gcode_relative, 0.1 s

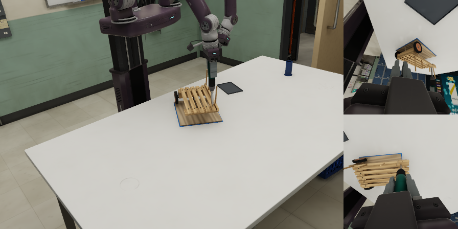R 528 -147 252, 3 3 -100, 74 -67 0, 31. L 328 196 208, -16 -63 -76, 97 -26 0, 10. Base. Camera 1249 -1344 794, -56 69 -47, 80 60 -8

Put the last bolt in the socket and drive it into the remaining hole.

T1 G91 G1 X0.0 Y0.0 Z0.0 A0.0 B0.0 C0.0 S20.8
T2 G91 G1 X0.0 Y0.0 Z0.0 A0.0 B0.0 C0.0 S9.9
